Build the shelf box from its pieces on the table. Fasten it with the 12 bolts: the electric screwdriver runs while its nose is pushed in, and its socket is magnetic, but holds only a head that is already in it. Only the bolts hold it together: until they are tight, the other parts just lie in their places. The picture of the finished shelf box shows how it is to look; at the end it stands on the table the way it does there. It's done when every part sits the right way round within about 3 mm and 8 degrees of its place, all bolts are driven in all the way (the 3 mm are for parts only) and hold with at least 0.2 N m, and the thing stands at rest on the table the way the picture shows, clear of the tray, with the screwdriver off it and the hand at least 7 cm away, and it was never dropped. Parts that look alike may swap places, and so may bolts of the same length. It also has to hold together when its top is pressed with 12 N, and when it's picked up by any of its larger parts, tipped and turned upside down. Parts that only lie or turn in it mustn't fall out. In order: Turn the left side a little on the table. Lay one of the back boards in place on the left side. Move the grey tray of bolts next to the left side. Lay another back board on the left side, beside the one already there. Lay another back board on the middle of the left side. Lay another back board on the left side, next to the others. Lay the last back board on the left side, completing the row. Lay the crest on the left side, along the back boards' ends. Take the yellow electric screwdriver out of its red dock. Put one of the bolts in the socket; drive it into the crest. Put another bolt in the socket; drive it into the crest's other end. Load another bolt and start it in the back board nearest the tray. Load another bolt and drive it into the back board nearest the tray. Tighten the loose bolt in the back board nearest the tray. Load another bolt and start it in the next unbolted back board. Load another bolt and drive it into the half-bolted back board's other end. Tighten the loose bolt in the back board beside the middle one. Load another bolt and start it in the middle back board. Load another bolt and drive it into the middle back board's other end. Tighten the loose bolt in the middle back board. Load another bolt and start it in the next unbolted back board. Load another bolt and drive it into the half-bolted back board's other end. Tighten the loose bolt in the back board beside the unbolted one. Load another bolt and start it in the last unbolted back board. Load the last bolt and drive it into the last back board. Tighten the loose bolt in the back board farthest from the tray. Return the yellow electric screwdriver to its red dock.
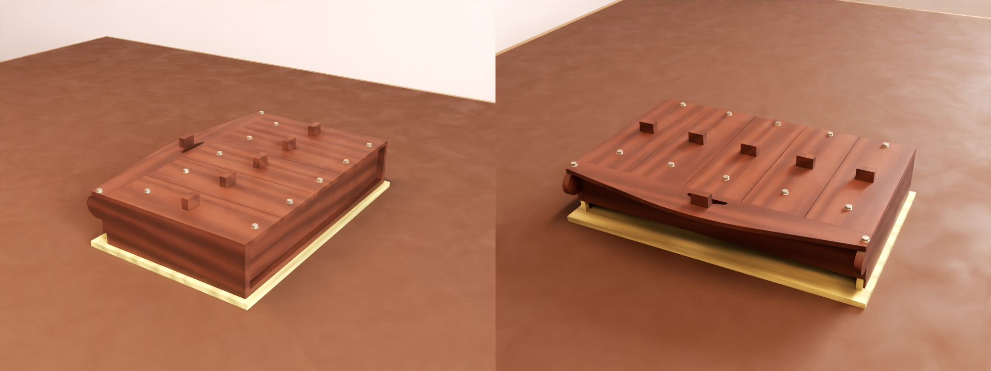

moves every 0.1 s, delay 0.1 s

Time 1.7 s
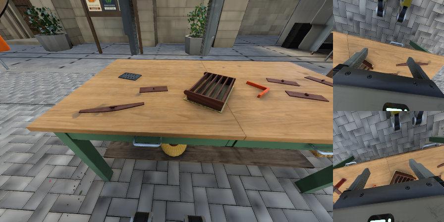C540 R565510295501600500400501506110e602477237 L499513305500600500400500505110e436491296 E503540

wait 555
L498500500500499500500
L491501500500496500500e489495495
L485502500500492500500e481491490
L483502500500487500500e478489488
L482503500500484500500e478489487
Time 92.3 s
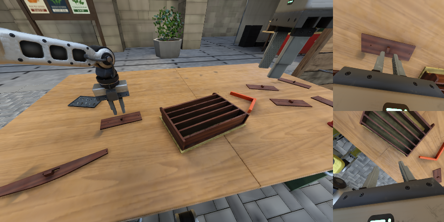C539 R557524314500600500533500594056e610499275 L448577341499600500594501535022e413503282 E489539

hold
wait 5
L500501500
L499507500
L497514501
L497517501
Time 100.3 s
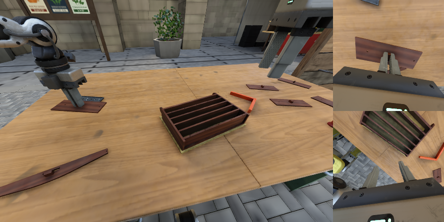C539 R557524314500600500533500594056e610499275 L418561333499600500600501492007e393501266 E489539

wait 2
R501500500 L501500501 B499500496
R503500498500501500500 L504500502500501500500 B497500490
R507500496500502500500 L508500505500502500500 B495500483
R509499495500503500500 L511499507500503500500 B493500477
R509499495500503500500 L511500507500503500500 B491500471
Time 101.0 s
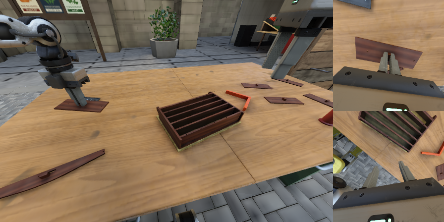C539 R559524313500600500535500594056e610500276 L420561335499600500599501490007e394501267 E489539

R509500494500503500500 L511500507500503500500 B490500466
R509500494500503500500e506503492 L511500507500503500500 B488501460
R509500494500502500500 L511500507 B487501454
R508500493500502500500e505500489 L511499506501502500500 B485501449
R509500494500503500500 L511500506501503500500 B483501444
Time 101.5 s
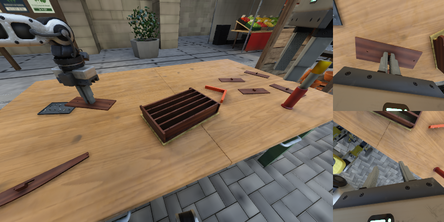C539 R564524310500600500539500592056e612503274 L426562338499600500599501485007e398501271 E489539

R508499495e504499490 L511500506500503500500 B482501440
R507500495500502500500 L510500505500502500500 B481501435
R506500495500502500500e503498490 L509500505500502500500 B480501431
R507500495500502500500 L508499505 B479501428
R506499496500502500500e502499492 L508499504500502500500 B478501425
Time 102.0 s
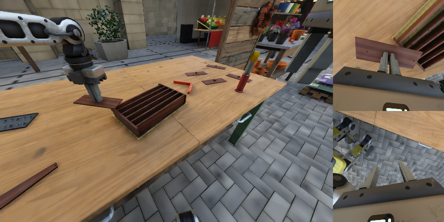C539 R568524307500600500543500590056e614503270 L432562342499600500598501480007e401501274 E489539

R504501498 L507500503 B477502422
R501501498500501500500 L506500503501501500500 B476502419
L504500503501501500500 B476502418
R500501500500501500500 L504500502 B476502417
R500501500 L503500501500501500500 B476502416
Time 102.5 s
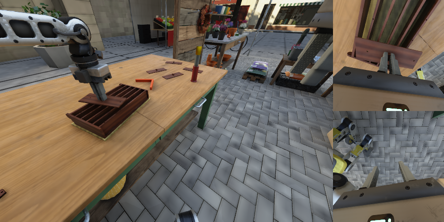C539 R569524306499600500545500589056e615503268 L435561343499600500598501478007e404502276 E489539

R500501500500501499500 L503500501 B475502415
B475502415
B475502415
B476502417
L499500499 B476502418
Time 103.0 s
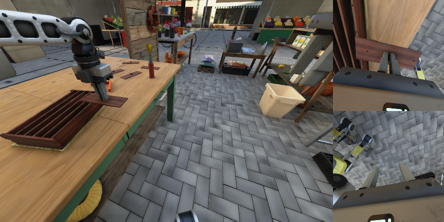C539 R569525306500600500546500589056e615503269 L436561344499600500597501477007e405502277 E489539

R500499500 L497500499 B477502420
R500499500500499500500 L496499498 B477501422
R499498500 L495499498500499499500 B478501426
R499498500500499500500 L495500497 B479501429
R498498501500498499500 L494500497500498500500 B480502432
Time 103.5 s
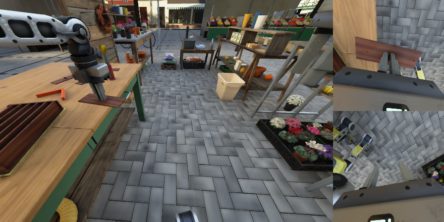C539 R569524306500600500546500589056e615503268 L434561343500600500598500478007e404502276 E489539

R497499502 L493500497 B481501436
R495500503500499500500e498499506 L492500496500499500500 B483501440
R494500504500498500500 L492500495500498500500 B484501445
R493500505500498500500e497501509 L491500495500498500500 B485501450
R493500505500498500500 L490500495500498500500 B487500456
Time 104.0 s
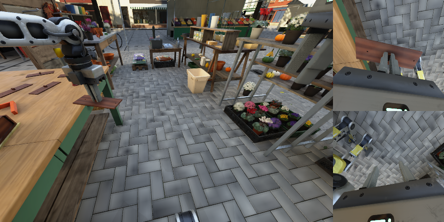C539 R567524308500600500542500591056e615502268 L431562341499600500598501481007e401502274 E489539

R493500506500498500500e496501510 L490500495500497500500e494497493 B489500461
R492500506500497500500 L490500494500497500500 B490500466
R491500505500497500500 L489500493500498500500 B492500472
R491500505500497500500e495497508 L488500493500498500500 B494500479
R490500507500497500500 L488501493500497500500 B496500485
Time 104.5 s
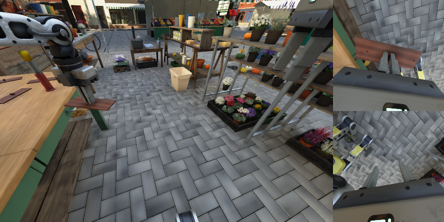C539 R563524311500600500538500592056e613501271 L425561337499600500599501486007e398501271 E489539

R490500507500498500500 L488500493500497500500 B497500491
R490500506500498500500 L488500492500497500500 B497500498
R490500505500497500500 L488500492500497500500 B492500504
R490500505500497500500 L488500492500497500500 B481500510
R491499504500497500500 L489499491500497500500 B469500516
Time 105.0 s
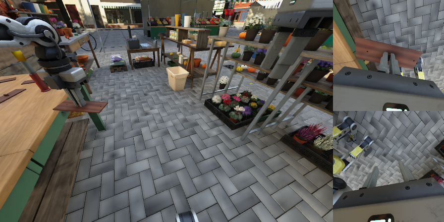C540 R557524314500600500533500594056e610499274 L418562333499600500600501491007e394501268 E489539

R491499503500497500500 L490498490500497500500 B457499521
R491500504500497500500 L490499491 B448499526
R492500504 L491499493500498500500 B442499529
R493499503501498501500 L492500494 B438498532
R495500502 L494500495500499500500 B436498533
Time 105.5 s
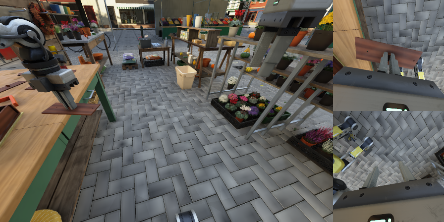C539 R553524317500600500529500596056e607496279 L413562329500600500600500496007e389501267 E489539

R498500501500499500500 L496499496500499500500 B436498533
B438498531
L501500501 B443498529
R503501499500501500500 L504500503 B451499525
R505501499 L506501505500501500500 B460499521
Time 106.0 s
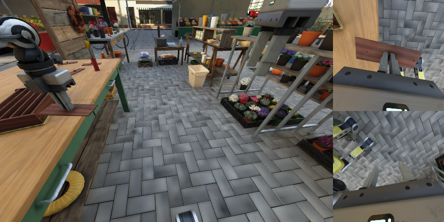C539 R552524317500600500528500596056e605495280 L412561328500600500600500497007e388501264 E489539

R507501498500502500500 L507501506500502500500 B470500516
R508500497500503500500 L509500507500502500500 B482500510
R508500496 L510500508500503500500 B494500504
R507501498500502500500 L509501508 B507500507
R502501501500500500500 L501501502499500500500 B520500518
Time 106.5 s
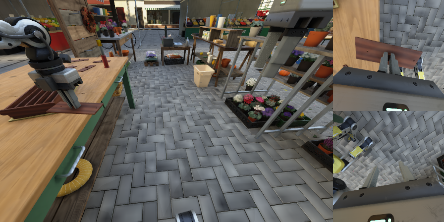C539 R555524315500600500531500595056e608497276 L416562331499600500600501493007e391501264 E489539

R492500506499498500500 L490501494500497500500e496497492 B532501532
R485500510499496500500 L483501488500496499500 B543502543
R483500510500495500500 L482500486500495499500 B552503552
R485501509500495500500 L484501487499495500500 B558503558
R488500507500496500500 L488501489499497500500 B562503562
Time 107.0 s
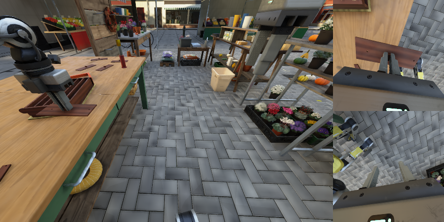C539 R550524318500600500526500597056e607495273 L410561327500600500600500499007e389501259 E489539

R492500504 L492500492500498500500 B563503563
R495500502500499500500 L495500496 B561504561
R499500500 L499500500 B555504556
R503500497500501500500 L503499503500501501500 B548503549
R509500494501502500500 L508499507500502501500 B539501539
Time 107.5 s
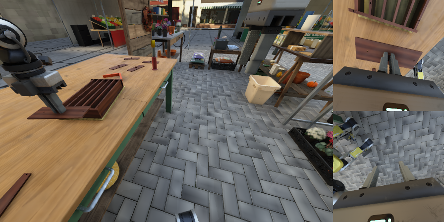C540 R548524320500600499523500597056e604494276 L407562324500600500600500502007e386501255 E489539

R513499493501504500500 L513499510500504500500 B528500528
R515499491500505500500 L517499512500505500500 B515500516
R516499489500505500500 L518499514501505500500
R515500490500504500500 L518499513501504500500
R512500493500503500500 L514499510500503500500
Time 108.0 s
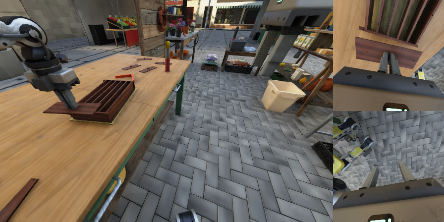C539 R555524315500600500531500595056e607497277 L415561331500600500600500494007e390501263 E489539

R507500496500502500500 L507500506500502500500
L503500503
L501500501
hold
hold
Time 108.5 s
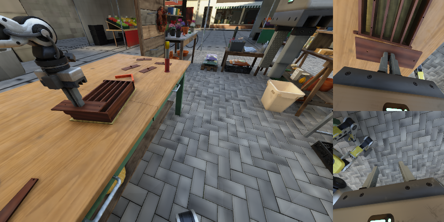C539 R557524314500600500533500594056e610499275 L418561333499600500600501492007e393501266 E489539

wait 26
L499501500
L495507500500501500500
L492513500500502500500
L492516500500502500500
L494515500
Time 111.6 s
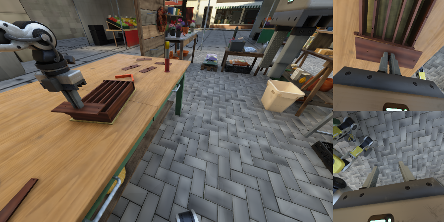C539 R557524314500600500533500594056e609499275 L416564333499600500600501490007e392502266 E489539

L497509500500501500500
L499503500
hold
hold
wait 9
L501501505
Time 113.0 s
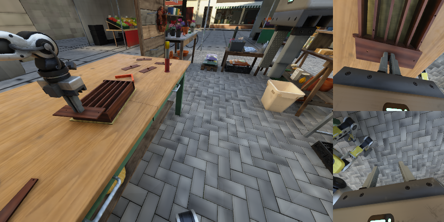C539 R557524314500600500533500594056e609499275 L415568333499600500599501489007e391504266 E489539

L503502512
L505502518
L505503520
L504503520
L504504519
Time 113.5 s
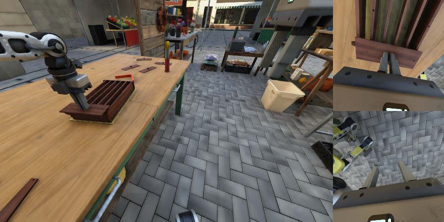C539 R557524314500600500533500594056e609499275 L416569340500600500599500489007e396506272 E489539

L504504513
L502505506
L500504502
L500503500
L500503500
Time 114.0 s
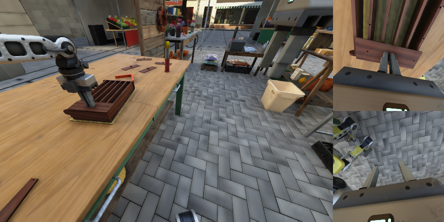C539 R557524314500600500533500594056e609499275 L418572346499600500599501489007e400508277 E489539

hold
L500501500
L500501499
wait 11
L500501501
L500501502
hold
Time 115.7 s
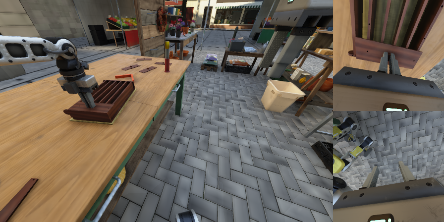C539 R557524314500600500533500594056e609499275 L418572346500600500599500489007e400509277 E489539

hold
hold
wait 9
L500501501500500500514
L500501501500500500512
L500500500
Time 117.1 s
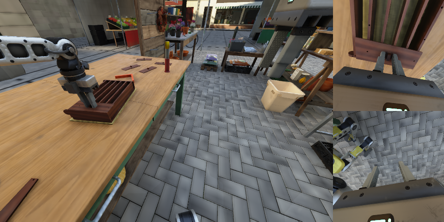C539 R557524314500600500533500594056e609499275 L418573346500600500599500489020e400509277 E489539

hold
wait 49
E502499
E517496
E545490
E579482
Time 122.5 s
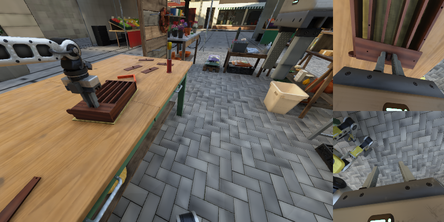C539 R560524312500600500536500593056e611499271 L422573349500600500599500485019e402509280 E491539

E610475
E631470
E639468
E634470
E615474
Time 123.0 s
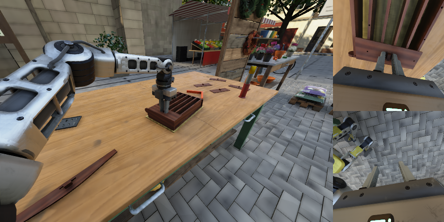C531 R597527259500600500584500555056e614502196 L506576369500600500572500430019e450512326 E527531

E584481
hold
hold
hold
hold
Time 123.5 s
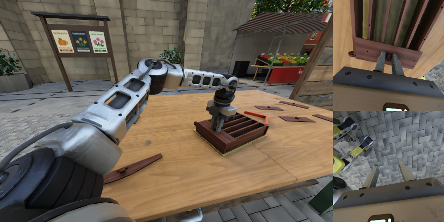C526 R601529222500600500598500522056e596504157 L556578357500600500542500409019e487514336 E547526

hold
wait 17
L499494501
L498485501
L493479504500496500500
L484479507500490500500
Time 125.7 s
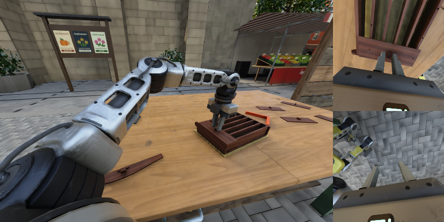C526 R601529221500600500598500521056e595504156 L555573357500600500543500410019e487513336 E548526

L476483510500485500500
L471488512500483500500
L471493513500482500500
L471495512500482500500
L471496512500482500500
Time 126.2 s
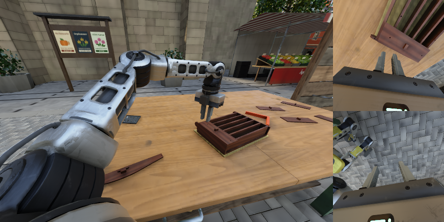C526 R601529221500600500598500521056e595504156 L542566363500600501567500426019e476509337 E548526

L471497513500482501500
L471498514500482501500
L471498513500482500540e475506503
L470498512500482500540
L470500512500482500540
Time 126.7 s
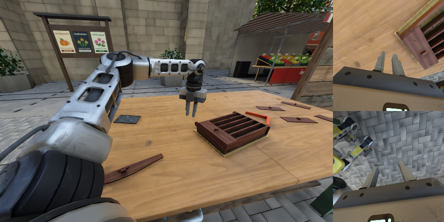C526 R601529221500600500598500521056e595504156 L526565370500600501588500453036e462509339 E548526

L470500512500482500540e477509502
L470500512500482500540
L470501512499482500520
L470501513499482500500
L469501513500482501500
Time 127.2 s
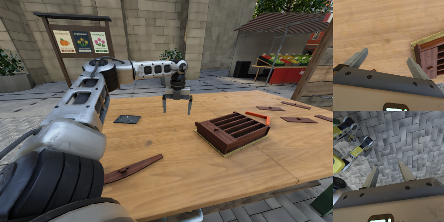C526 R601529221500600500598500521056e595504156 L509565377500600500599500486110e449514339 E548526

L470501512500482501500
L471502512500482500500
L470502514500482500500
L470502513500482500500
L470502512500482501500
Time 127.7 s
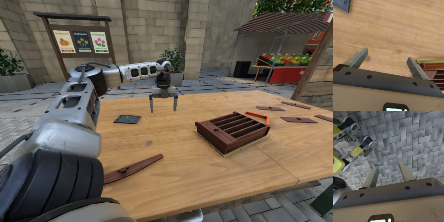C526 R601529221500600500598500521056e595504156 L493566384500600500598500520110e439518338 E548526

L470503512500482501500
L471504513500482500500
L471503513500482500500e488513498
L470503512500482500500
L469504512500482500500
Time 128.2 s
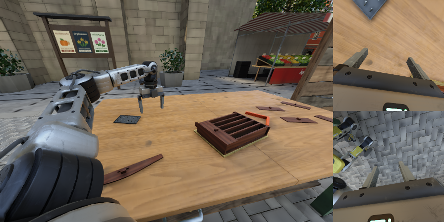C526 R601529221500600500598500521056e595504156 L477568391500600499585501552110e431524336 E548526

L471504512500482501500
L471504512500482501500
L471505512501482500500
L470506513501482500500
L470507514500482500500
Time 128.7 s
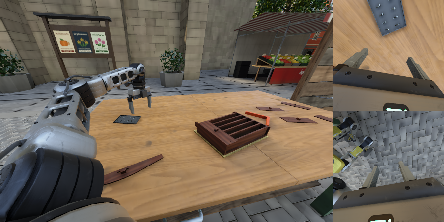C526 R601530221500600500598500521056e596504156 L461570397500600500562500578110e427527335 E548526

L470508513500482500500
L470509512500482501500
L470509512500482501500
L471510513500482500500
L472512513500483500500
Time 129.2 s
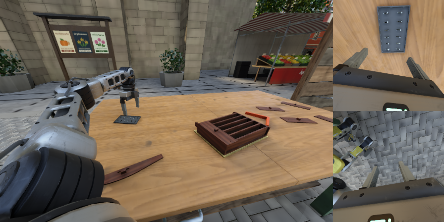C526 R601530221500600500598500521056e595504156 L444575404500600499532501595110e426529335 E548526

L474514511500484501500
L480515509501488501500
L486516506501493500500
L493513503
hold
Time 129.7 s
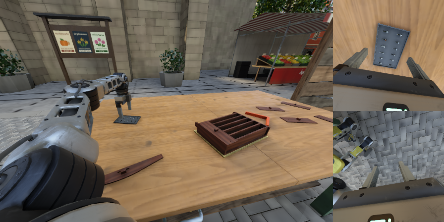C526 R601529221500600500598500521056e596504156 L433583409500600499511501599110e430530337 E548526

hold
hold
L499500500
hold
hold
hold
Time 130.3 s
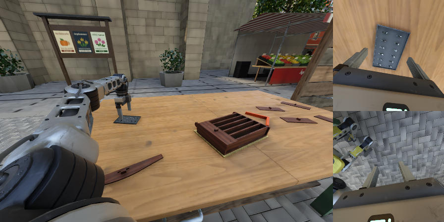C526 R601530221500600500598500521056e596504156 L433584409500600500511500599110e430531337 E548526

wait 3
L501501501
L502508501
L504515501
L503518500
L502517500
L501514500
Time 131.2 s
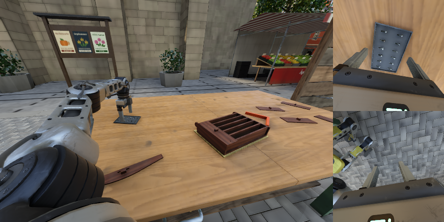C526 R601530221500600500598500521056e596504156 L434589409500600500511501599110e431532337 E548526

L500511500
L500506500
hold
hold
L500500500500500500491
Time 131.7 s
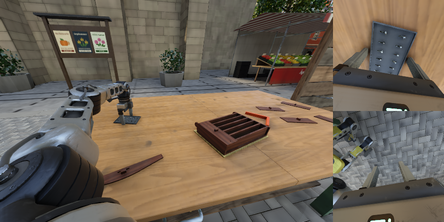C526 R601530221500600500598500521056e596504156 L434594409500600500511501599110e431534337 E548526

hold
hold
hold
L500500500500500500460
L500500500500500500460
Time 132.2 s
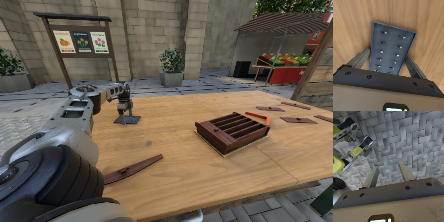C526 R601530221500600500598500521056e596504156 L434594409500600499511501599095e431534337 E548526

L500500500500500500490
L500500500500500500490
L500500500500500500490
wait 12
L500497500
L501488500
L504478497500501500500
L514471491500505500500
L521470484500508500500
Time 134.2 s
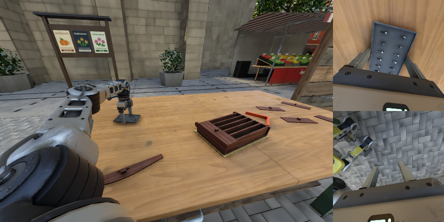C526 R601529221500600500598500521056e596504156 L435590408499600499512501599096e430533337 E548526

L526476481501510499500
L529484479500511499500
L531488478500511500500
L532489477500511500500
L532490477500511499500
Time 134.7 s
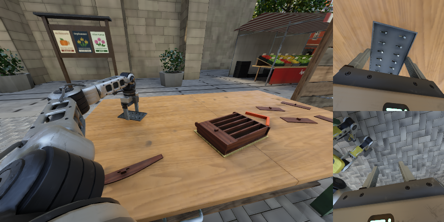C526 R601529221500600500598500521056e596504156 L448581399499600500529501596096e421533332 E548526

L532492477499511499500
L532493477499512500500
L531494476500511500500
L531495476500511500500
L530496477500511499500
